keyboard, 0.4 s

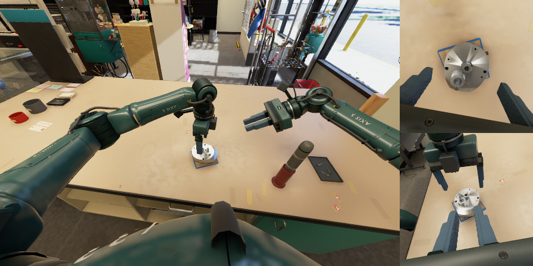R 171 325 383, -87 50 4, 4 0 100, 24. L 12 404 380, 0 100 0, 24 0 97, 100. Base. Camera 505, 0 69 72, 100 0 0

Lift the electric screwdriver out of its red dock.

R> d3 r4 s3 q1 l1 L> r2 i2 e1 x21
